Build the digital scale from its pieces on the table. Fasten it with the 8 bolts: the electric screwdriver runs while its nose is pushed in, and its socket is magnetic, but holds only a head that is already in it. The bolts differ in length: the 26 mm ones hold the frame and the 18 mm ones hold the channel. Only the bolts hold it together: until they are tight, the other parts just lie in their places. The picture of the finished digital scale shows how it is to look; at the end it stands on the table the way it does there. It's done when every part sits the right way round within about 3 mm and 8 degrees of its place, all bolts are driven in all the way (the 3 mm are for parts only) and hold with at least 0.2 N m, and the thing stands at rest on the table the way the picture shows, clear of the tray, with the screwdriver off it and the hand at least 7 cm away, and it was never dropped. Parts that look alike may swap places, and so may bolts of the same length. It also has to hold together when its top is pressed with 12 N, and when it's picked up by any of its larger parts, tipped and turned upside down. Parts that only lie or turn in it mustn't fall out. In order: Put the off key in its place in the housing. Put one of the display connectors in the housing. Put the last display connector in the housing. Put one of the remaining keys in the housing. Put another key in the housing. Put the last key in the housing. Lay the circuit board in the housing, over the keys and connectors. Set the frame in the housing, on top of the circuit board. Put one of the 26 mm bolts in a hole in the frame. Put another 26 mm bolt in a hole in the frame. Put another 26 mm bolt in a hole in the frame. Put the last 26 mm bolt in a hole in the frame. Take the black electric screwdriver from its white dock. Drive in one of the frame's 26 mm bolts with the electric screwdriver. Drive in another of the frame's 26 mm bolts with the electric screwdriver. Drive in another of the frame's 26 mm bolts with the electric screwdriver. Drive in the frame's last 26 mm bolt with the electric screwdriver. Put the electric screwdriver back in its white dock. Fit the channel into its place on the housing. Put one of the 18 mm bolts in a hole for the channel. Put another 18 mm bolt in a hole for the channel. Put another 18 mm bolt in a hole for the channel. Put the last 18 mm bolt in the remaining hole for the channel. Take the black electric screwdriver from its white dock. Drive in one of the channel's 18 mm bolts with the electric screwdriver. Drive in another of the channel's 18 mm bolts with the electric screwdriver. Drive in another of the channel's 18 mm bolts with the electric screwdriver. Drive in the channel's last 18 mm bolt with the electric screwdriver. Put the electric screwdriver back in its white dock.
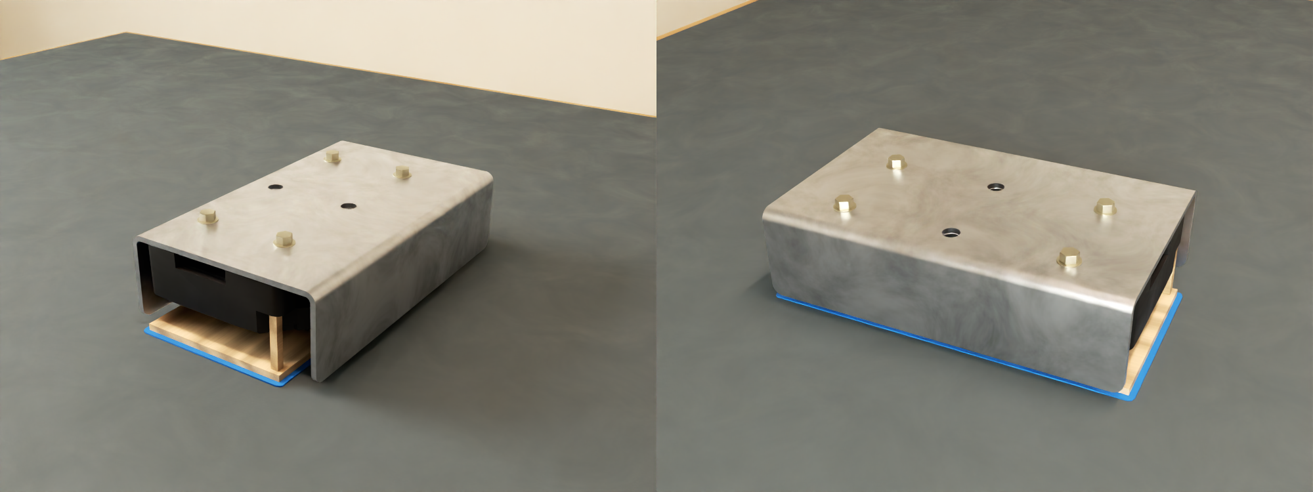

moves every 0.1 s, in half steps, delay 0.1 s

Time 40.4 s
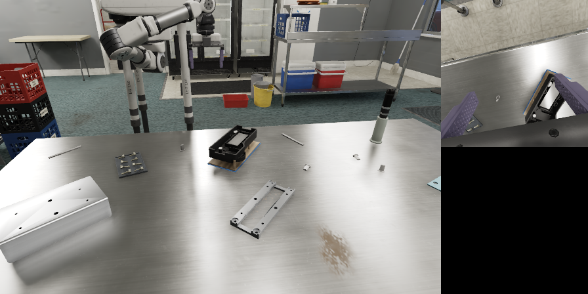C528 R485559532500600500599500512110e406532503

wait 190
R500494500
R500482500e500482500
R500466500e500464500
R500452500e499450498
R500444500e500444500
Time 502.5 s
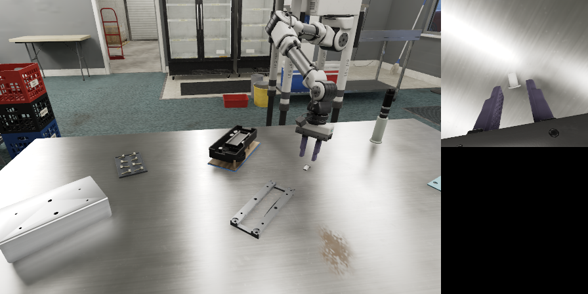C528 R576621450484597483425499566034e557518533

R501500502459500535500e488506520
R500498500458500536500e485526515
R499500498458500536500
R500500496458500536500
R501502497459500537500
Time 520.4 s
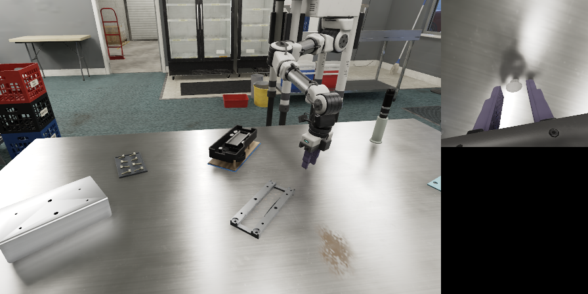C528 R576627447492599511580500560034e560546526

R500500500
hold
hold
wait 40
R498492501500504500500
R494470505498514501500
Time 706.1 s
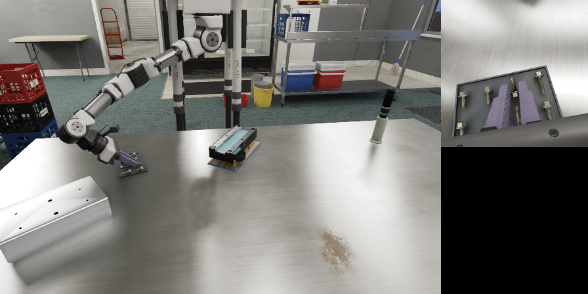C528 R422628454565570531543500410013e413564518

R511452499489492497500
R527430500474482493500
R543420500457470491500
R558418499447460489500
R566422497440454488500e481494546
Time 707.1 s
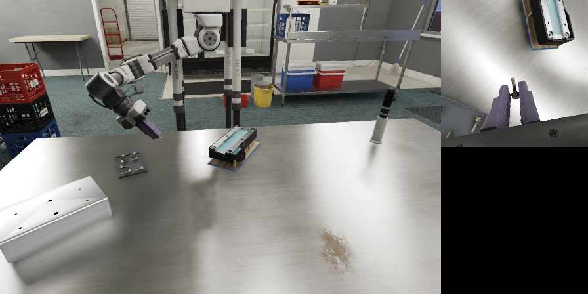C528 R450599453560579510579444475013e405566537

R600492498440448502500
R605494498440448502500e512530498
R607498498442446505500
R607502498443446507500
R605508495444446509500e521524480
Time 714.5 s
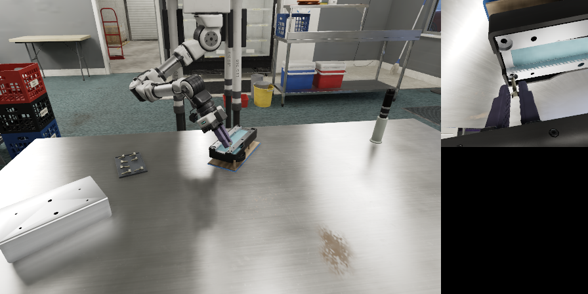C528 R507609452551583479541498591013e416580529

R498506501
R498506501
hold
R500504500
hold
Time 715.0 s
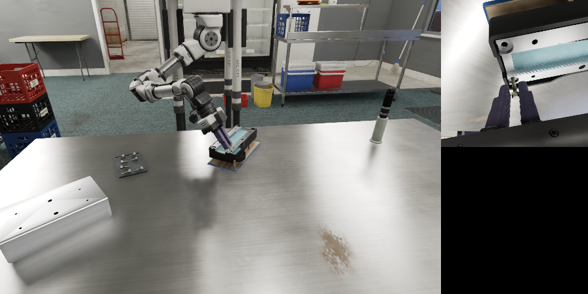C528 R506611452551583479541498591013e416580529

R500502500
R500502500
hold
R501502502
hold
R498500501
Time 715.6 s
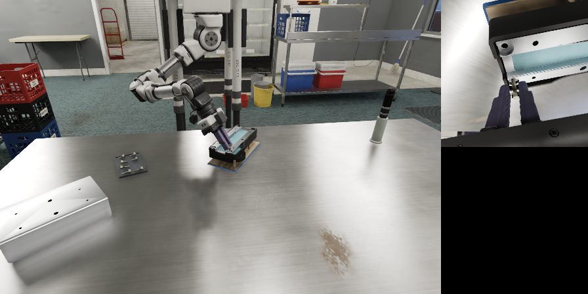C528 R506611452551583479541498591013e416580529

hold
R499500498
hold
R501500497
hold
R502500499
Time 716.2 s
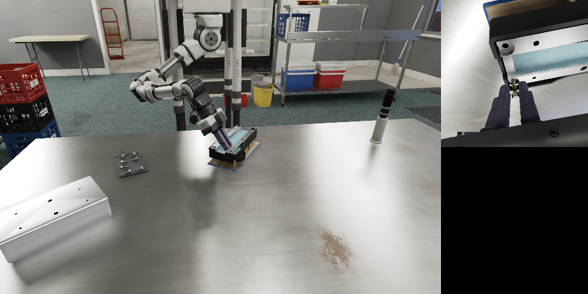C528 R506611452551583479541498591013e417580529

hold
R501500502
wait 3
R500502500
hold
R500504500
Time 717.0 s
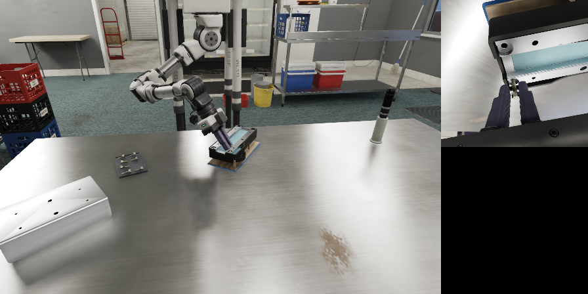C528 R507611452551583479541498591013e417581529

R500504500
R500506500
R500506500
R500506500
hold
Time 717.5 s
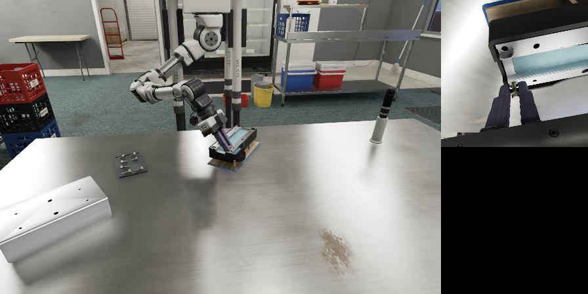C528 R507613452551583479541498591013e417581529

hold
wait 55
R500500500500498500515
R500500500500498500508
hold
hold
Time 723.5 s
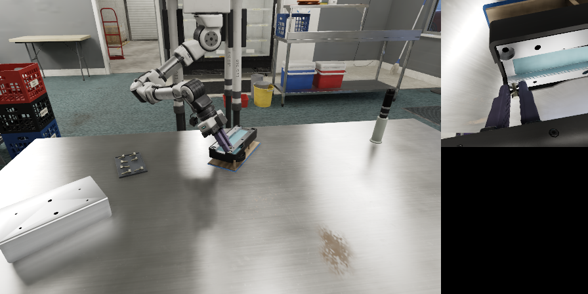C528 R507613452551583479540498592020e417581529

hold
hold
hold
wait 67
Re496490497
Re484466490
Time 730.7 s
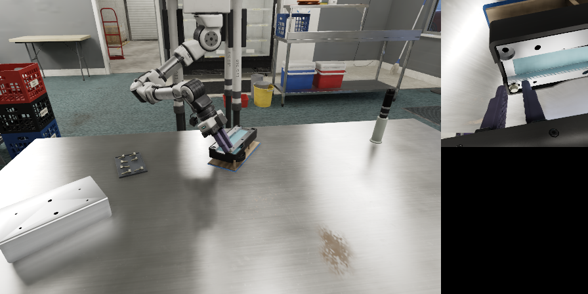C528 R507613452551583479540498591021e417581529

Re471442483
Re469428480
Re473424478
Re477422478
Re482422478
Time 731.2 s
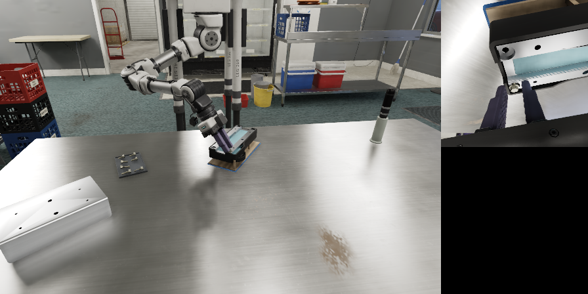C528 R507613452551583479540498591021e410563524

Re485420476
Re492420475
Re496428479
hold
hold
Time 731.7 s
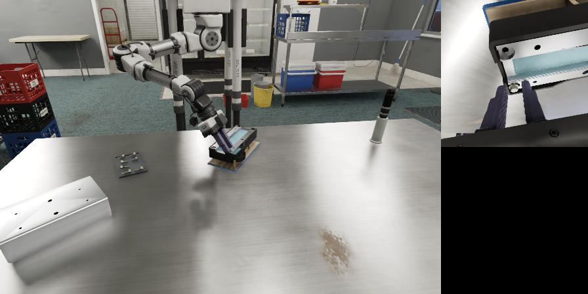C528 R507613452551583479541498591021e408545519

hold
hold
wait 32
R498498501502502499500
R489482501504504500500
R478462500508510498500e489474513
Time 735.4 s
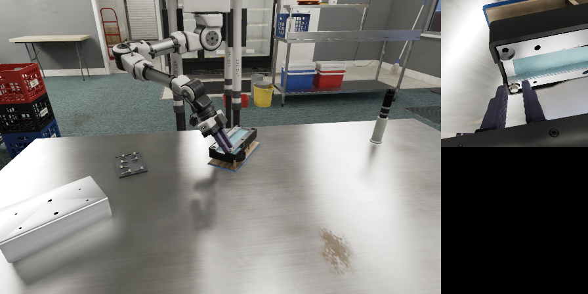C528 R506613452551583480541497591021e407545520

R450454499520524494500
R425458498536538491505
R405468495544548489500e478480545
R398478494548552489500
R394484496551556489500e483480536
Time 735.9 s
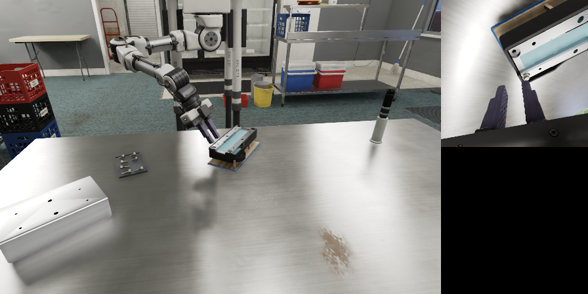C528 R489602451552584486565472571021e402539529

R395488498552556491505
R395490498551556494497e491476522
R393496497552556496500
R391506498551556498500
R390510496552556500500e501482497
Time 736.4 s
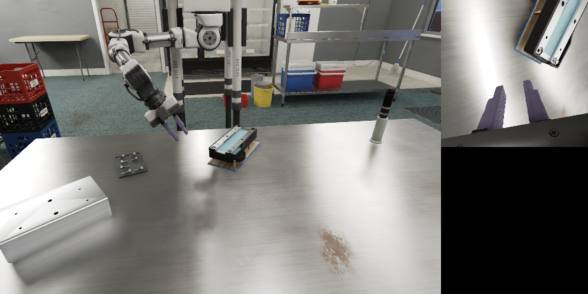C528 R461600451554584499584447512026e400534535

R391510494552556500500
R392516495553556502500e508484476
R397524497554556504500
R401524495554556508500
R407538499554556508500
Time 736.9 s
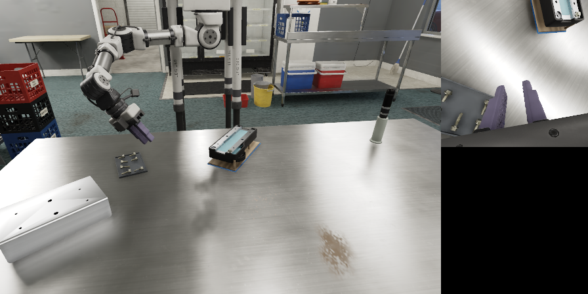C528 R433604449556582511573458446024e402532529

R412558500553554511500e526524446
R420566499548550511500
R433564497542542512500
R457560500530528509500
R480550501516516505500
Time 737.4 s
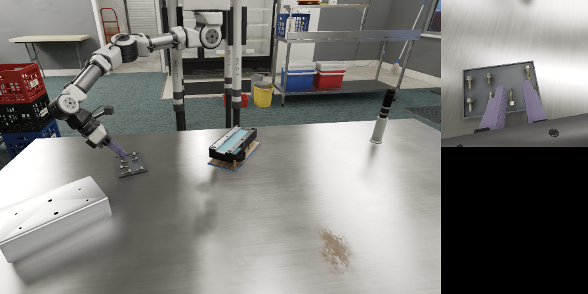C528 R413618449556580522542495409024e410542515

R496532500
hold
R500502500
hold
hold
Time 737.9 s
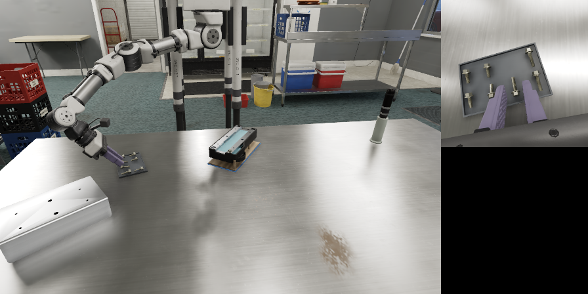C528 R412624449556580523538499407024e411545514

hold
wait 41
R502506499
R503514501501500502500
R504520503501498502500
R504518503
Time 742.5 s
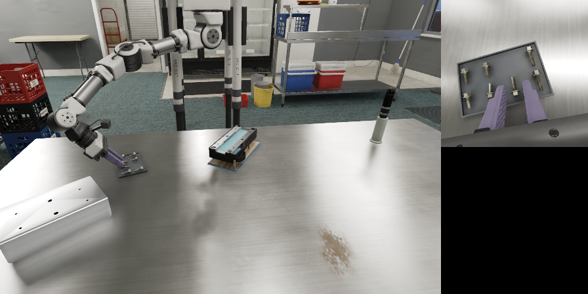C528 R412626449556580523538500408024e411546513

R504514503
R501510502500500500486
R501506502
R500502500
hold
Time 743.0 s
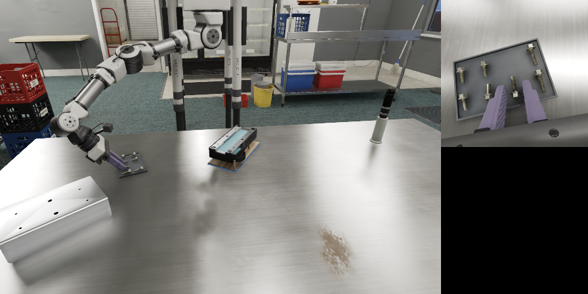C528 R413628450555580523539500408014e412547513

hold
hold
R500500500500500500496
R500500500500500500504
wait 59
R500498500
R502478499496498502500
R503452496492496502500
R504426491475488504500e464436543
R506412486459478508500
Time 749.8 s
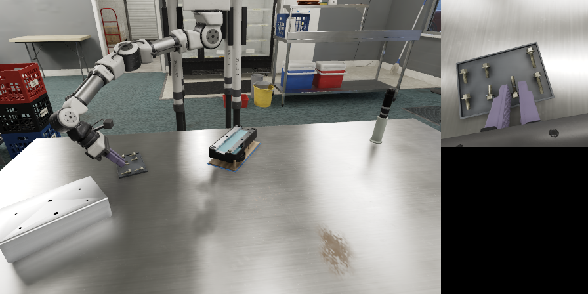C528 R413622449554582521541497409013e408540518

R510408477447470512500
R517420468442466514500e466438569
R528444454442466519500
R538470442444466522500
R538494439452468520500
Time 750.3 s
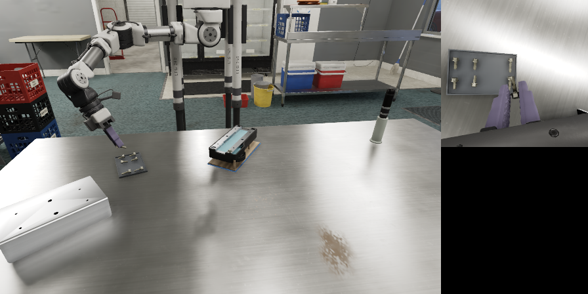C528 R418603441540591492567465434013e400526533

R530508449462476518500
R516510467478486509500
R507504487
Re501494497
hold
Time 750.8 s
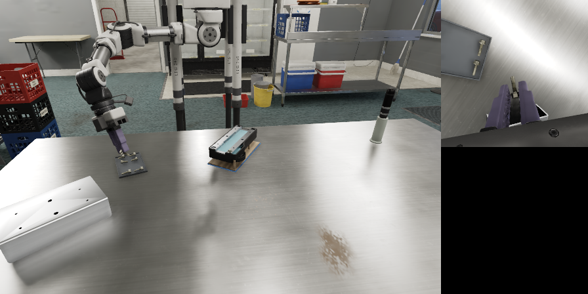C528 R423604432533591476579460454013e400527533

hold
hold
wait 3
R500494500
B499503500
B497509500
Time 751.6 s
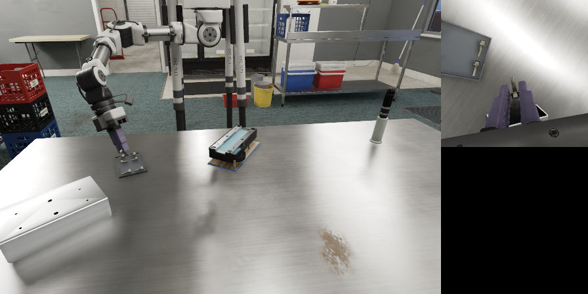C528 R423603432533592477579460453013e400526533

B494516500
B492521500
B490526500
B488531500
R500500500 B486536500
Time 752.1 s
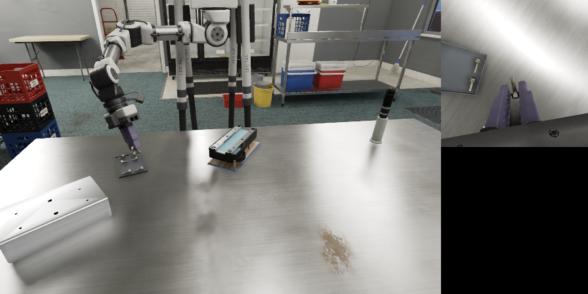C528 R434603438533591477579460453013e411527539

B485539500
B484541499
B484543499
B483544500
B483544500
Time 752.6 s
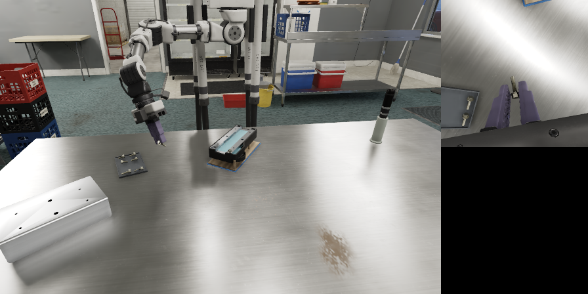C528 R454603448533592477579460453013e432527550

B484542500
B485540499
B486538500
B487535500
B488530500
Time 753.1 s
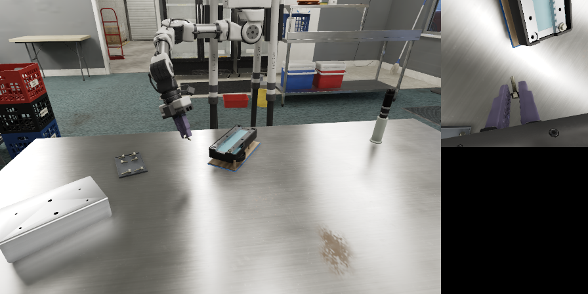C528 R474603459533592477579460453013e451527560

B490525500
B492520500
B495514500
B497508500
hold
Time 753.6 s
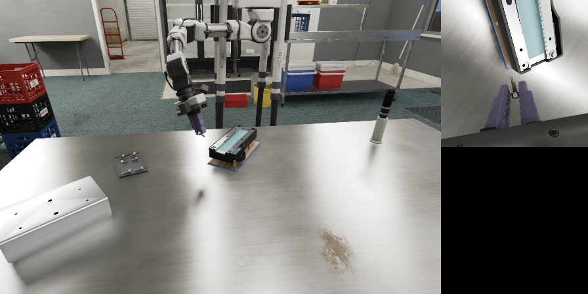C528 R483603464533592476579460453013e460527565

hold
hold
hold
hold
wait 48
R504494498491494505500
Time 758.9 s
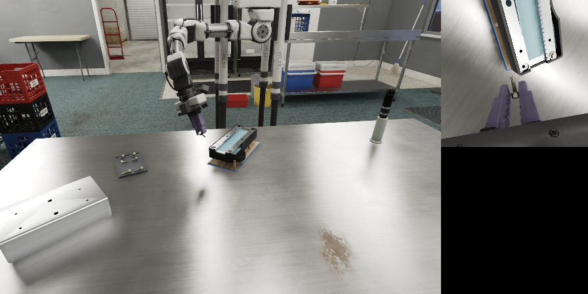C528 R483603463533592477579460453013e460527565

R512490496478484514500
R520492494464474526500
R525498492456468532500
R528502490452466538500e492478533
R528502490452466543500
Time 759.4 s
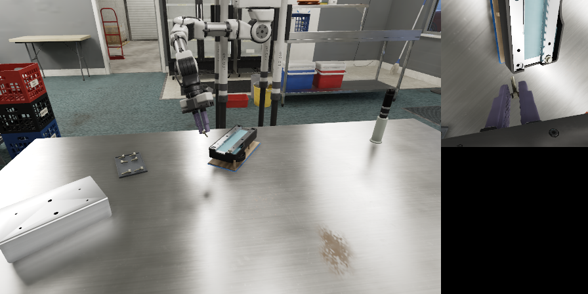C528 R487602462522588458592468480013e458523573

R527506491457468543500
R523512492461472538500
R518522495470480529500
R510528497484490517500
R502526499
